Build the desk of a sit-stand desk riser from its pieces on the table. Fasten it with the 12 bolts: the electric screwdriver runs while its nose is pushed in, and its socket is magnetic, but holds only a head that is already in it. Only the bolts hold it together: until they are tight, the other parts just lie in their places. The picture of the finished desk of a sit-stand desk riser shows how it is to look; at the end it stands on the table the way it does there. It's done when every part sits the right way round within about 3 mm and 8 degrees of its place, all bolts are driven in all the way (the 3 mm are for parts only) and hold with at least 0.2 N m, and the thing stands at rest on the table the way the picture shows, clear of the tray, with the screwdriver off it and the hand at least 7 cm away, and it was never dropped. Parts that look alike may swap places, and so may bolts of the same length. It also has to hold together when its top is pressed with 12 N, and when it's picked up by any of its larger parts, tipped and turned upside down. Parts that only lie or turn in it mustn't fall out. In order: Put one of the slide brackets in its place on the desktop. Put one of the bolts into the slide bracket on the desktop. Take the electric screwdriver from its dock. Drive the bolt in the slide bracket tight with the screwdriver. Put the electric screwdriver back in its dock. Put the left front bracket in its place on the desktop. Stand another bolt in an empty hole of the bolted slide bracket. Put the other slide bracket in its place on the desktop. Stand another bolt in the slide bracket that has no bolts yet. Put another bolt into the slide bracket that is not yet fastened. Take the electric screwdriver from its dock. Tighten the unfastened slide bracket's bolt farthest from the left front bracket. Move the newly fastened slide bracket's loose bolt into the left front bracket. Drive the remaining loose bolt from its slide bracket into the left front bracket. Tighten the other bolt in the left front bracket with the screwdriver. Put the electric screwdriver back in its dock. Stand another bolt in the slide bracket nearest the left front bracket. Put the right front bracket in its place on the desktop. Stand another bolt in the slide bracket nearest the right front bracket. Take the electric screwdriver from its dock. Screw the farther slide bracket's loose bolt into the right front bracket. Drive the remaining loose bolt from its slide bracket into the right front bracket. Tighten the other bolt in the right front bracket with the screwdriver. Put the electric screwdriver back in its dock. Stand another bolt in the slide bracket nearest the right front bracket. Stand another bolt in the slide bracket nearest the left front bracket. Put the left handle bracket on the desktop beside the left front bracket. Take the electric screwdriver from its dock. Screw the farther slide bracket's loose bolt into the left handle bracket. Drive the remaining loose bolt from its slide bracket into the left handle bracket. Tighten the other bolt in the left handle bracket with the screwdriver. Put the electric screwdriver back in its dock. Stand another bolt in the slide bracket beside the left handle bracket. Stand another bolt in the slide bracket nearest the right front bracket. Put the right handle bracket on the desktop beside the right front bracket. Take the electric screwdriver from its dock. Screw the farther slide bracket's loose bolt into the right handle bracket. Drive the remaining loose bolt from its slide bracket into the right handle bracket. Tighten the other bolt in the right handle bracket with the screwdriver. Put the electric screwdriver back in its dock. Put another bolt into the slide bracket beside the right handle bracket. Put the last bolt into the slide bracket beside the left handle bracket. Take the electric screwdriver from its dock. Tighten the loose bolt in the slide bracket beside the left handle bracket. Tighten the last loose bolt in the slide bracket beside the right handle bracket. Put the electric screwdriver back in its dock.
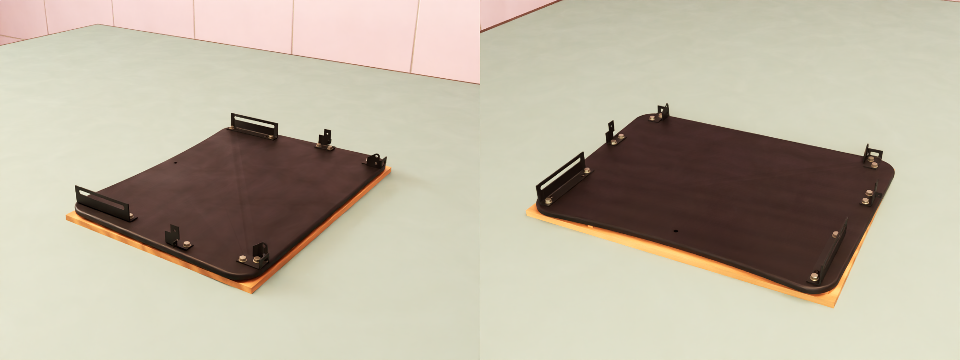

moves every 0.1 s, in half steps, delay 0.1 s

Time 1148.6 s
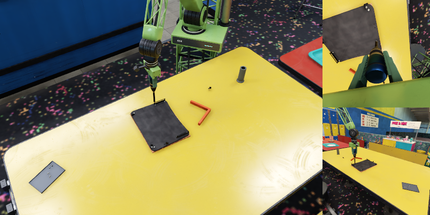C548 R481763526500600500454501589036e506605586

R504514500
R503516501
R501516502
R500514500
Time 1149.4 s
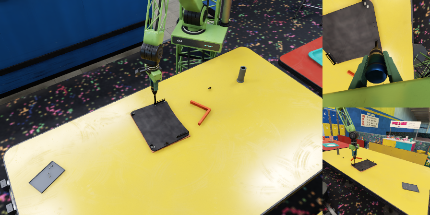C548 R482769527500600500454500589036e505608583

hold
hold
R501500502
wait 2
R497498499
hold
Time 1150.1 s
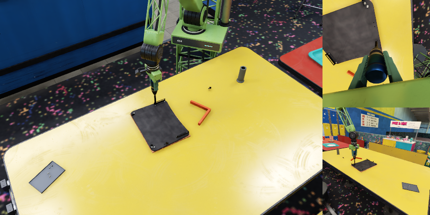C548 R482769527500600500454500589036e505608582

hold
R502498499
hold
R503498501
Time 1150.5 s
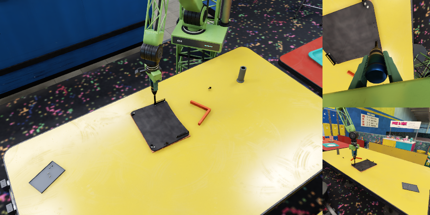C548 R481769526500600500454500589036e505608582

R501498502
hold
R498500501
hold
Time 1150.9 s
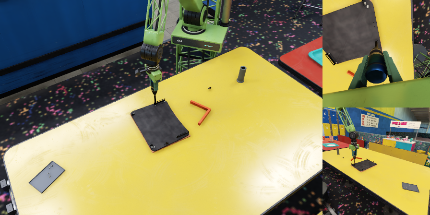C548 R482769527500600500454500589036e505608582

R499500498
hold
hold
hold
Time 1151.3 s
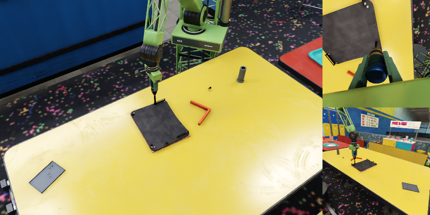C548 R481769526500600500454500589036e505608582

hold
R501500502
hold
hold
hold
hold
R500502500
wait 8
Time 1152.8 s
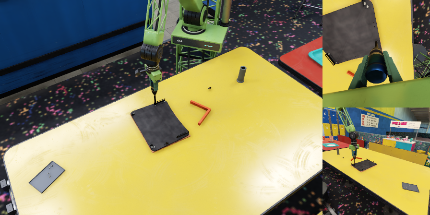C548 R482769527500600500454500589036e505608582

hold
R500500500
R500496500500502500500
R500496500500516500500
R500496500500530500500
R499498498500538500500
R501500497500538500500
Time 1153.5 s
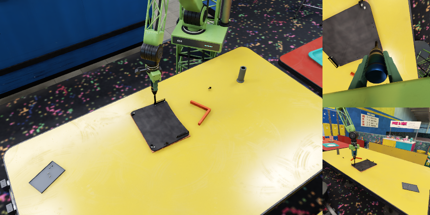C548 R482769527500600500465500594036e505608582

R502500499500538500500
R501498502500538500500
R499498503500538500500
R499498503500538500500
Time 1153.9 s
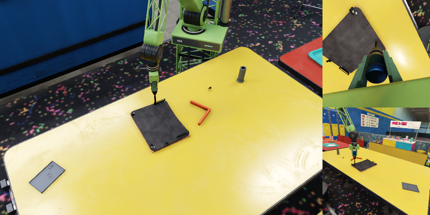C548 R482769526500600500493500600036e505608582

R498498501500538500500
R497498499500538500500
R499498498500536500500
R501498497500536500500
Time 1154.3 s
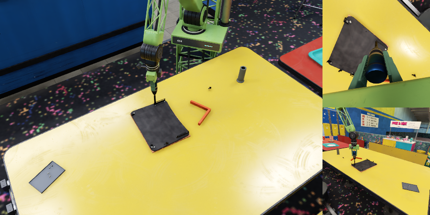C548 R481769526500600500522500598036e505608582

R502498499500538500500
R503498501500538500500
R501498502500538500500
R499498503500532500500
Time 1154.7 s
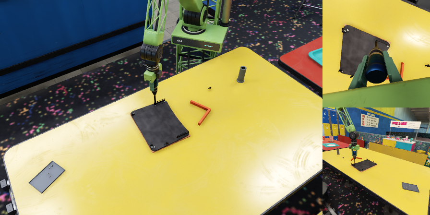C548 R482769526500600500548500588036e505608582

R498498501500506500500
R498498501500478500500
R499498498501464502500
R499500498500462500500
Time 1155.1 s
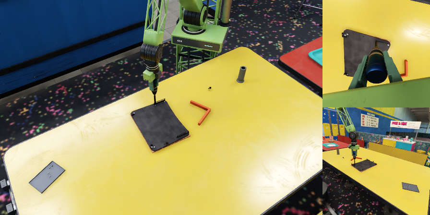C548 R481769526500600500553500585036e505608582

R502498499500462500500
R502498499500462500500
R503498501500462500500
R501500502500462500500
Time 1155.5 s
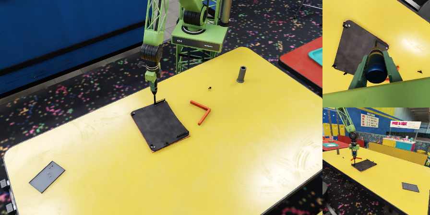C548 R482769526500600500527500596036e505608582

R499498503500462500500
R500498500500462500500
R498498501500462500500
R497498499500462500500
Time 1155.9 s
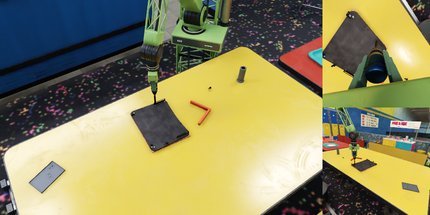C548 R482769527500600500498500600036e505608582

R499498498500462500500
R502498499501462502500
R503498501500464500500
R501500502500466500500
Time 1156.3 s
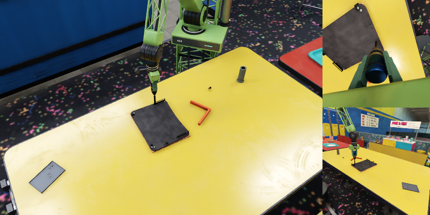C548 R481769526500600500469500595036e505608582

R500500500500478500500
hold
R500500500
hold
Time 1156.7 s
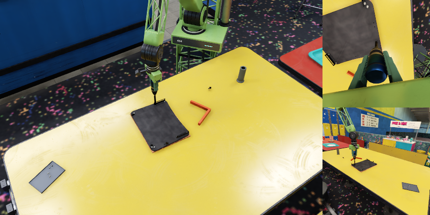C548 R482770527500600500454500589036e505608582

hold
hold
hold
hold
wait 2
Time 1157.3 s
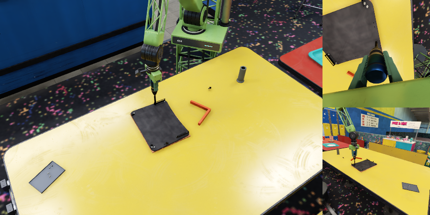C548 R482770527500600500454500589036e505608582

hold
hold
R500498500500498500500
R500498500500486500500
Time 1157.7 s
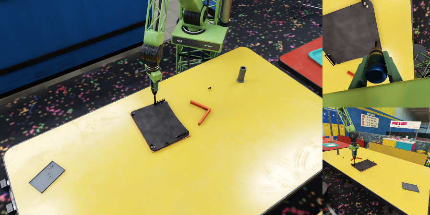C548 R482770527500600500454500589036e505608582

R500500500500472500500
R498500501500464500500
R498498501500462500500
R500498500500462500500
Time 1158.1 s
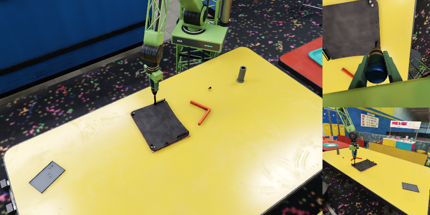C548 R481770527500600500439500579036e505608582

R500498500500462500500
R500498500500462500500
R500496500500462500500
R502496499500462500500
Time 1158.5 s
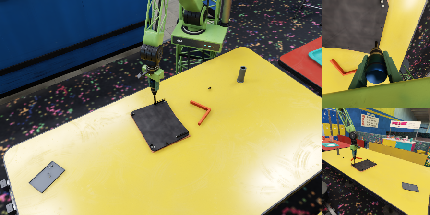C548 R481770527500600500419501559036e505608582

R500496500500464500500
R500492500500476500500
R501484502500490500500
R502476499
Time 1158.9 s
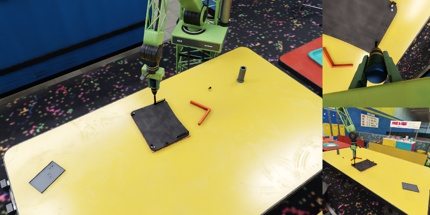C548 R481769527501600500407500537036e505608582

R501472497
R498472496
R498476496
R498484496
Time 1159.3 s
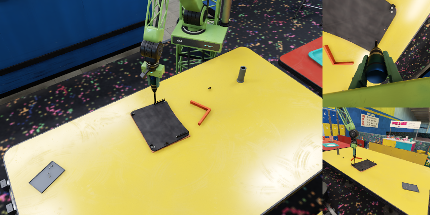C548 R481764526500600500407500536036e507605586

hold
hold
hold
hold
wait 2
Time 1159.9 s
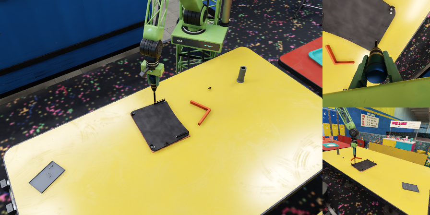C548 R481762526500600500407500536036e507605586

hold
hold
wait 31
R500494496
R503488483498504501500
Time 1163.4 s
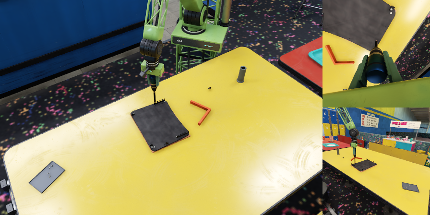C548 R481762526500600500407500536036e507605586

R507482468496510502500
R513476447496516502500
R516472430496522502500
R518474416496526500500
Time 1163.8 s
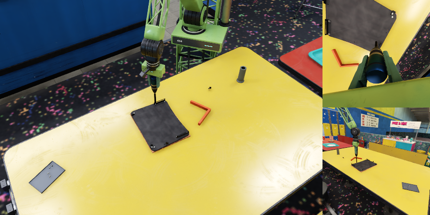C548 R482759519499600498410500543036e509605585

R518478412497526499500
R521484410497528499500
R525488408497528499500
R523492409497528499500
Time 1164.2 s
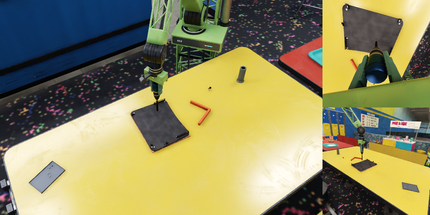C548 R486754500499600497420501560036e513609579

R522500407499528498500
R523506409500528500500
R524514411502526499500
R523520414501526497500
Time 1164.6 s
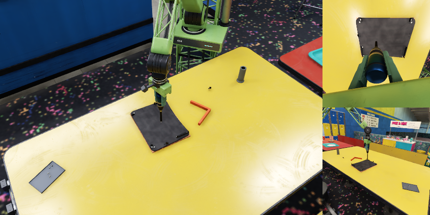C548 R491754480499600497435502576036e516617567

R518522418501526497500
R517520430502522499500
R514520447502516499500
R509522469500510500500
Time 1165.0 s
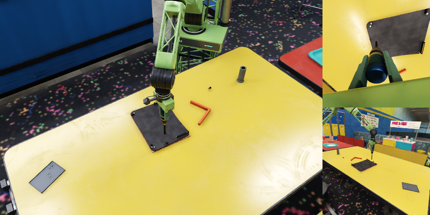C548 R496759463500600499450501586036e518629555

R504518485500506500500
R502508495
hold
hold
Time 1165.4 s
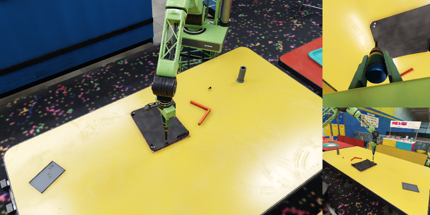C548 R497763458500600500454500589036e518634551

hold
hold
hold
hold
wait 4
